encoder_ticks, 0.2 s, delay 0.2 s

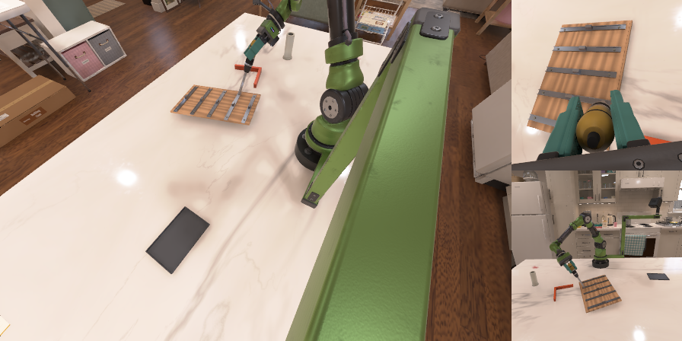R joints 34 32 -18 100 30 96 42, 386 -186 148, 44 64 -63, 59 -74 -33, 33. Camera 12 442 530, 24 -44 -87, -88 -48 0
2438,2414,1841,3185,2388,3141,2524,33

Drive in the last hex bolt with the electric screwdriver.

2500,2465,1866,3143,2367,3229,2472,22
